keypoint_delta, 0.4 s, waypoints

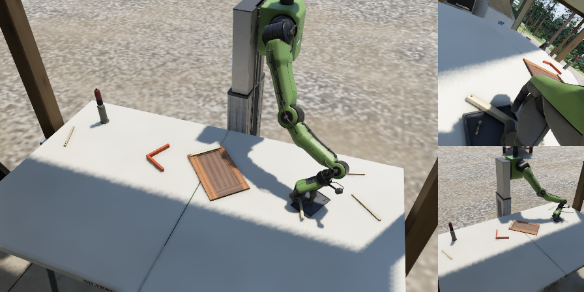R 330 1182 1017, -12 99 -1, -99 -12 8, 7, tips 18 31 106, 18 63 108, 7 44 74, -10 40 66. Base. Camera 1197, -1 65 76, 100 1 0

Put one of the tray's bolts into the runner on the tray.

R502478500491499501500499500t500500500i500500500m500500499r500500500 B500500500
